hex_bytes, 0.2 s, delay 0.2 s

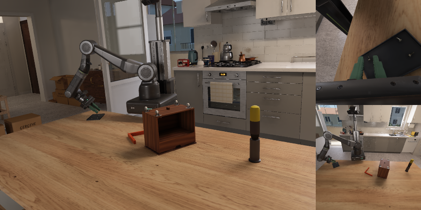R -483 463 1918, 73 68 -9, -40 32 -86, 21. Base. Camera 503, -2 23 97, 100 7 0

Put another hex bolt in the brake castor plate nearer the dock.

7F57ED80584190768ECFF800800800
